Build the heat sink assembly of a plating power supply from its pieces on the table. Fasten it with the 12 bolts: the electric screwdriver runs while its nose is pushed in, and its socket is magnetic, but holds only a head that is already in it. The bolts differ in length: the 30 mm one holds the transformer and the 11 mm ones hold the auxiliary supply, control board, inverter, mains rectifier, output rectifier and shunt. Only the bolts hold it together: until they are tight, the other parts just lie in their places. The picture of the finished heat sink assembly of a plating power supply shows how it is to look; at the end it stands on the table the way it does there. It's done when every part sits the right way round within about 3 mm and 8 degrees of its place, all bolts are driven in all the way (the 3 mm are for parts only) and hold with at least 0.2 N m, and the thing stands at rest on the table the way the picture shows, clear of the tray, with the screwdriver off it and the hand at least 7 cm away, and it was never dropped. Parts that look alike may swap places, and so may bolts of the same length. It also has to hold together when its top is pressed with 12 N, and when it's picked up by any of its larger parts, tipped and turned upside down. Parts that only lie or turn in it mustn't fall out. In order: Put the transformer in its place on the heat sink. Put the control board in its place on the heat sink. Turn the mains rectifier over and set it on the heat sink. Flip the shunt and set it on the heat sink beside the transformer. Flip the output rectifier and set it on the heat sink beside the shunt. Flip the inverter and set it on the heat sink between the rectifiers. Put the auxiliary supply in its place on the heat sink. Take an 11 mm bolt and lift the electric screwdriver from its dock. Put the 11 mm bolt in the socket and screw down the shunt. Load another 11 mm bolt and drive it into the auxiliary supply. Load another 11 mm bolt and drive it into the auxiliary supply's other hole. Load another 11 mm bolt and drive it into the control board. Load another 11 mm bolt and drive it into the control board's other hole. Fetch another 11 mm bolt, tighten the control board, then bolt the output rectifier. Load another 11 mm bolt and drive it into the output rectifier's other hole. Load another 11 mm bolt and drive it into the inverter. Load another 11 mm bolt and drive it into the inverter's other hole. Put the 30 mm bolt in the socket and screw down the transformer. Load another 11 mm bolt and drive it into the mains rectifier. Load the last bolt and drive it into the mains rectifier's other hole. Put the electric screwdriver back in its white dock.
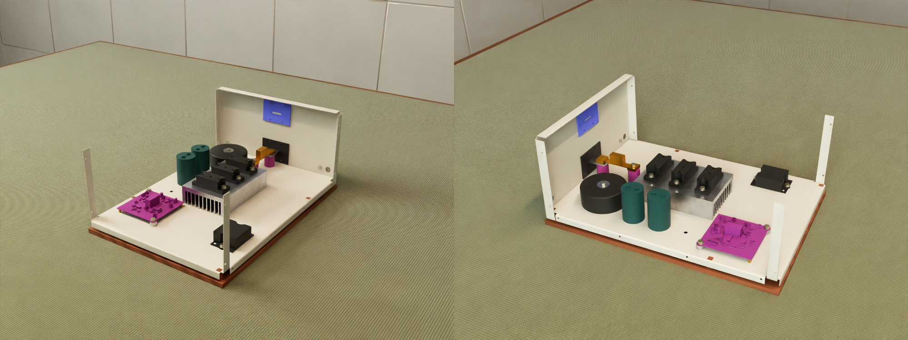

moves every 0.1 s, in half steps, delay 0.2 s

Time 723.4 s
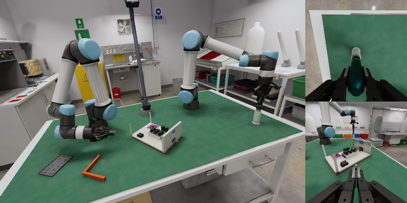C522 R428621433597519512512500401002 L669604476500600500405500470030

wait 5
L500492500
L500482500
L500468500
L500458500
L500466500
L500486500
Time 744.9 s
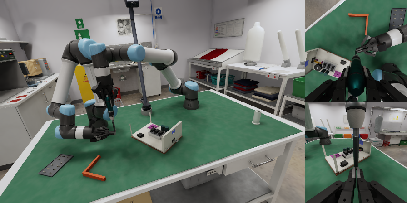C522 R428621433597519512512500401002 L431574433500600500404500527030

hold
hold
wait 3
R489500499 L500492500
R468496496 L500478500
R444496490501500507500 L504468502
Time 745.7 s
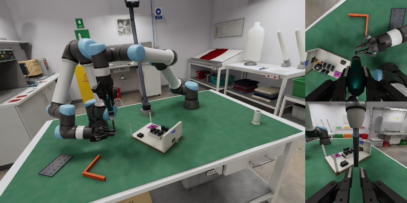C522 R428621433597519512512500401017 L431574433500600500404500527030

R423500482503500519500 L510468502
R414506477505500527492 L523472502
R418510476506500534500 L541480504
R428510478507502539500 L556486507
R435510477507504539500 L568496508
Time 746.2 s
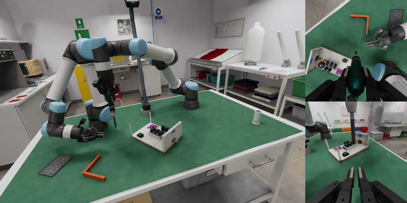C522 R410622429594533512511505401008 L435567434500600500404500527030

R439510479506504537500 L574502509
R439510479504504539500 L577508510
R439510479506504540500 L576510511
R441510477506506540500 L577512510
R441512477504506539500 L577512510
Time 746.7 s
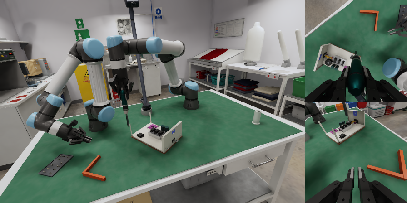C522 R392625423577562512504513401008 L454568436499600500404499527030

R439510479503506540500 L577512510
R439510479503506540500 L579512511
R439510479503508540500 L576512511
R438510477501508541500 L577512510
R439508476500508540500 L577512510
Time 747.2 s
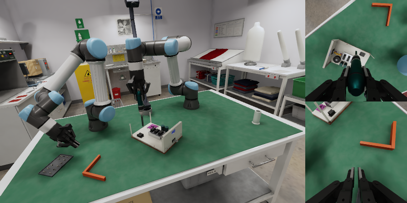C522 R376628417552584511493517402008 L475572439499600500404499527030

R441508477499508538500 L574514509
R439510479499510538500 L573518511
R439512479500510540500 L572522509
R441512477500508540500 L565526507
R441514477497508540500 L548530506
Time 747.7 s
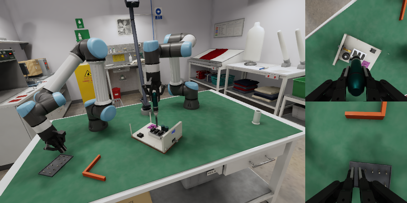C522 R359630412521597509480513403008 L496577441499600500404499527030

R439518479494510539500 L531532505
R446524481496510535500 L515532502
R456532483497506530500 L506532500
R470536489497504521500 L500528500
R485538495498502513500 L500522500
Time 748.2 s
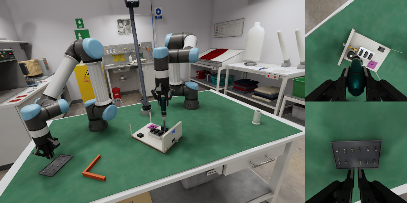C522 R343635406489599507469504405008 L506586442500600500404500527030

R497532497 L500514500
R500522500 L500510500
R500512500 L500506500
hold
hold
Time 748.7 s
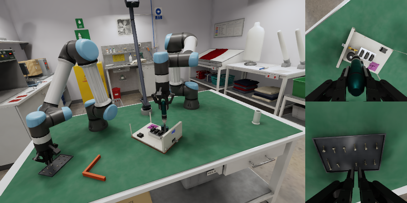C522 R340643405482598506468500405008 L506591442500600500404500527030

hold
hold
hold
hold
hold
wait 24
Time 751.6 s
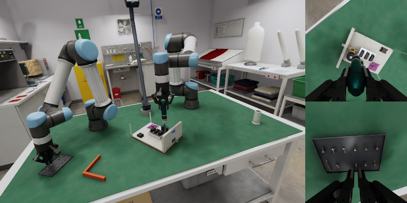C522 R340644405482598506468500405008 L506591442500600500404500527030

hold
hold
hold
hold
hold
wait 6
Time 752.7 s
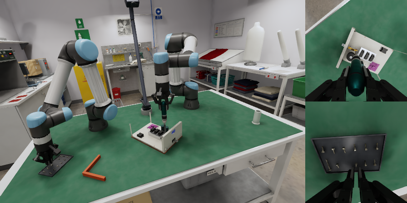C522 R340644405482598506468500405008 L506591442500600500404500527030

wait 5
R500502500 L500500500
R500506500 L499504498
R500508500 L499506498
R500508500 L500506500
R500506500 L500504500
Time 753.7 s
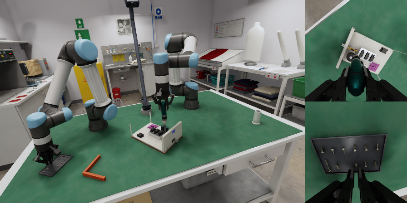C522 R340644405482598506468500405008 L506592442500600500404500527030

R500504500 L500502500
L500502500
R500502500500500500492 L498502501
L498504501
L500502500
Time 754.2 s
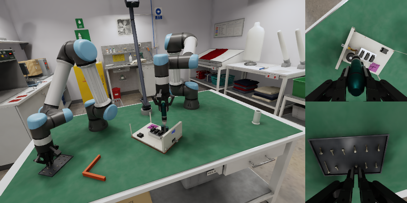C522 R340645405482598506468500405008 L506594442500600500404500527030

L502502499
L500500497
L502500499
L504500502
R500496500 L501500504
